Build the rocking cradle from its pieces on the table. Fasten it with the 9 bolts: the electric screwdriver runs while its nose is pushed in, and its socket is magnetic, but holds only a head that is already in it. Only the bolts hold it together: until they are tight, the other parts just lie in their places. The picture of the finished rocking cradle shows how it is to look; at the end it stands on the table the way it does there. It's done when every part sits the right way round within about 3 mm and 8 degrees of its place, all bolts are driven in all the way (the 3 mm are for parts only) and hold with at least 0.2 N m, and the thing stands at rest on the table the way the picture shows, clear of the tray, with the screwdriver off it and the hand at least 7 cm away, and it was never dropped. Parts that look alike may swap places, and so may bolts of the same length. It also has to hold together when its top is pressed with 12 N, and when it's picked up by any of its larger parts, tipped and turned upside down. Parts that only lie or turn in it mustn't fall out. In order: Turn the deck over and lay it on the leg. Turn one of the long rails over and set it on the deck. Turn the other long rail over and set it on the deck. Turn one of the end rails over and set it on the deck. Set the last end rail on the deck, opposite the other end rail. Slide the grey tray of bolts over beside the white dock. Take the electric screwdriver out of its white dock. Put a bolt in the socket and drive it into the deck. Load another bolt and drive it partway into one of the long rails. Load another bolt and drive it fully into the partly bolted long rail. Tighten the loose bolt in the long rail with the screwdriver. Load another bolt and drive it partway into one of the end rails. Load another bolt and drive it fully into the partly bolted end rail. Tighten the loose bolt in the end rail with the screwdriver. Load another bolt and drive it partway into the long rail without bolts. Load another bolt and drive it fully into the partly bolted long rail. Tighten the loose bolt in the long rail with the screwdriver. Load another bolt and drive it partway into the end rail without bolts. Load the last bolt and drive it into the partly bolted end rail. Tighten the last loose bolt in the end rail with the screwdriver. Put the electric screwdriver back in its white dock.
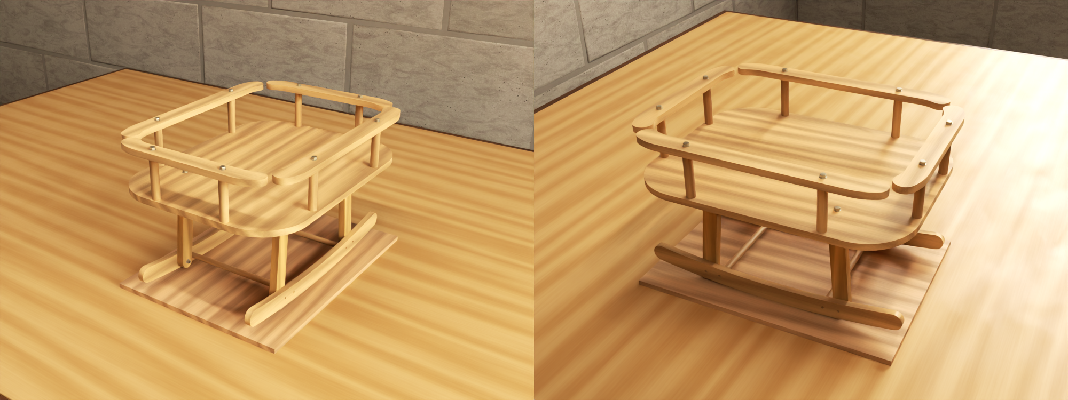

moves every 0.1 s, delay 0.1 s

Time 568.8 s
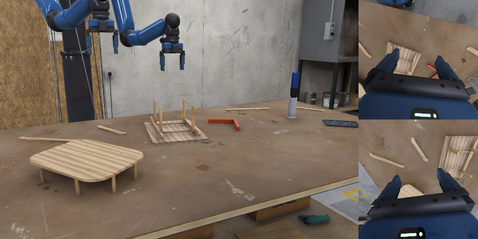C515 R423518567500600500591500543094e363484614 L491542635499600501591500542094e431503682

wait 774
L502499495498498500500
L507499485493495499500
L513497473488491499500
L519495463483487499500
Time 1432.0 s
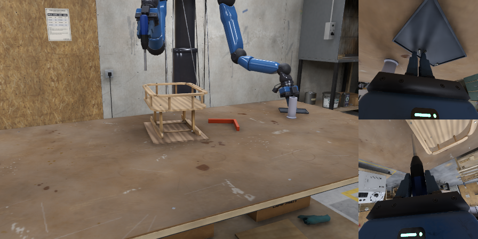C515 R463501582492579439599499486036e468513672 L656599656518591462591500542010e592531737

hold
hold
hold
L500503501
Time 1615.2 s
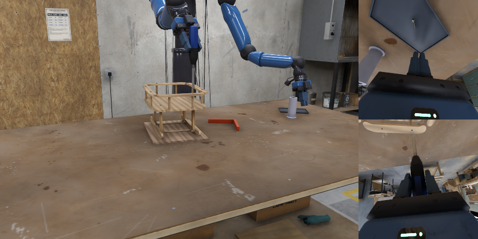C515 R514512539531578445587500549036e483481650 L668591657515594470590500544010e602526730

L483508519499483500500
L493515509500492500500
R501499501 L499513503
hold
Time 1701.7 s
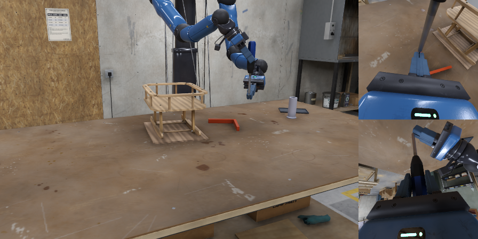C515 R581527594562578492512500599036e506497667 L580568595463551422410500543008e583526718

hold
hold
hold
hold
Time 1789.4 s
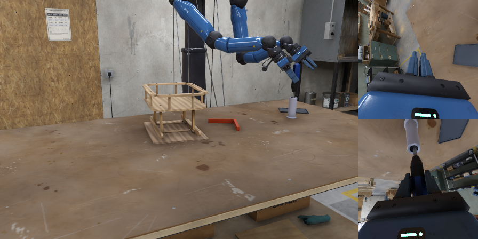C515 R645557630561578484525500597036e548506691 L684543670553557437437576516010e605534767

R499516500
R500509500
R500504500
R499502501
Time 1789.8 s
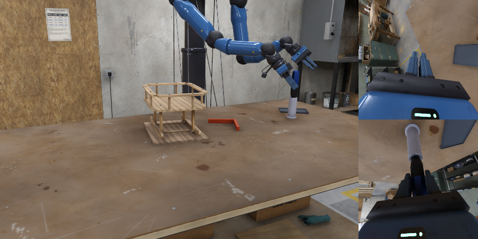C515 R646563630561578484525500597036e549505691 L684543670553557437437576516010e605534767

R499502501
R499502501
R500501501
hold
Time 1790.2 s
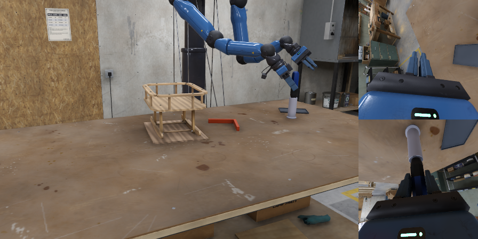C515 R645564630561577483525501597036e549505691 L684543670553557437437576516010e605534767

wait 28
R500500502501500500526 L500500501500500500540
R500501502 L500500501500500500540
L500499500500500500540
L500499500500500500540
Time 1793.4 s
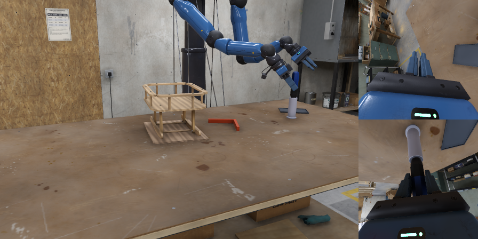C515 R645564630561578483526501597036e549505691 L684543670553557437437576516011e605534767

R500500500500500500500 L500500500500500500536
hold
hold
hold
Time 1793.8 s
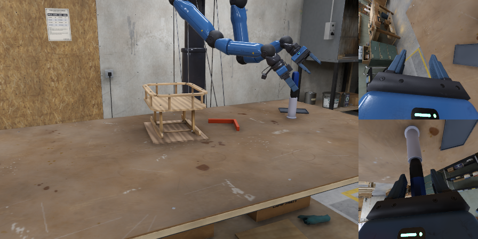C515 R646564631561578484525500597062e549505691 L684543670553557437437576516062e605534767

hold
R496495501
R491488502
R485481504
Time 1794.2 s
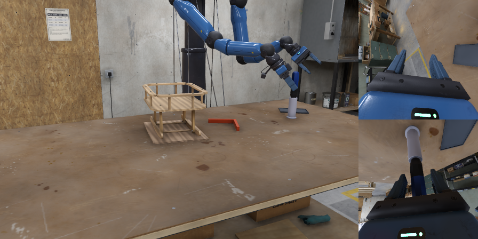C515 R644563631561578484525500597062e548506691 L684543670553557437437576516062e605534767

R481475506
R479472507
R478471507
R487469507
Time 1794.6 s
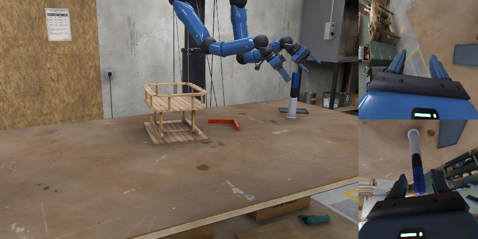C515 R634550634561578483526501597062e539515696 L684543670553557437437576516062e605534767

R501467509
R516468512
R527472513
R528478512
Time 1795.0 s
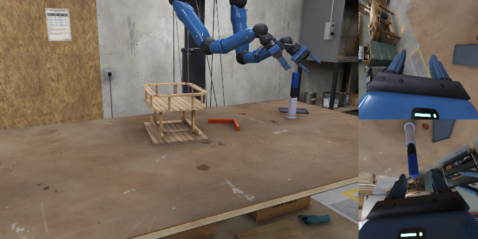C515 R640536638561578484526500597062e544512696 L684543670553557437437576516062e605534767

R522483509
R512489506
R504496503
hold
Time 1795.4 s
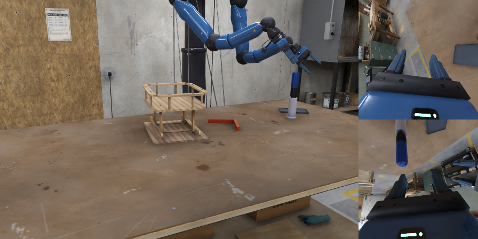C515 R646532641561578484526500597062e549509696 L684543670553557437437576516062e605534767

hold
hold
hold
hold
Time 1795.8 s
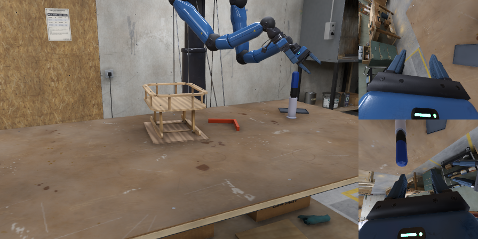C515 R646532641561578484526500597062e549509696 L684543670553557437437576516062e605534767

hold
hold
hold
hold
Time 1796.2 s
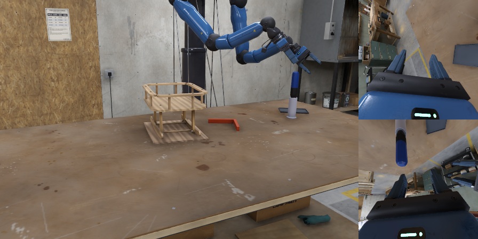C515 R646532641561578484526500597062e549509696 L684543670553557437437576516062e605534767

hold
hold
hold
hold
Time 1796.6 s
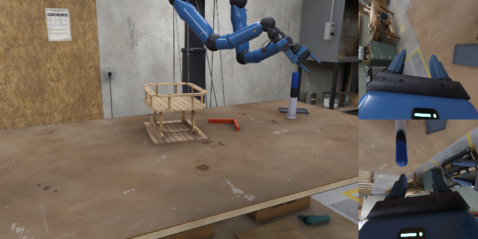C515 R646532641561578484526500597062e549509696 L684543670553557437437576516062e605534767

done
